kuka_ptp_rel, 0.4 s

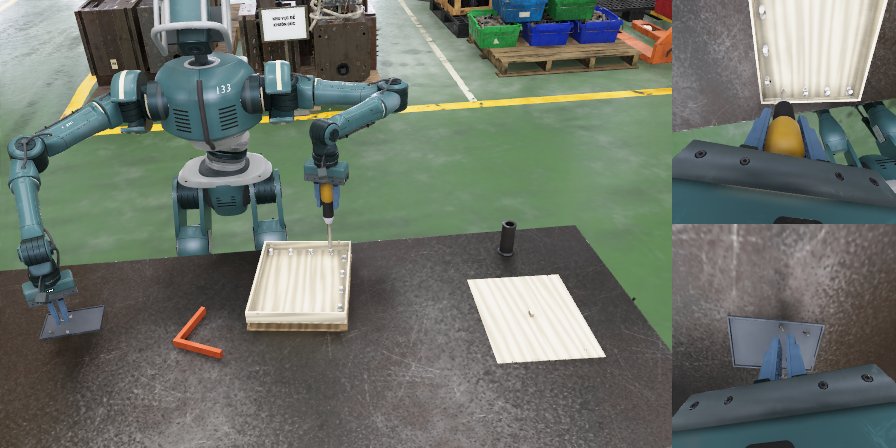R joints 82 47 -109 66 -85 66 -6, 538 -372 46, 0 -1 -100, 44 -90 1, 8. L joints 79 82 -80 130 -92 89 25, 332 324 201, 2 -1 -100, -38 -93 0, 36. Torso joints 401. Base. Camera 1708 281 1035, -84 4 -55, 7 100 -4

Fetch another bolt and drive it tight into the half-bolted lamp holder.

R: PTP_REL {A1 -3.25, A2 -1.62, A3 0.24, A4 -3.15, A5 -0.07, A6 -2.54, A7 -7.40}
R: GRIP(9.0)
L: GRIP(0.2)
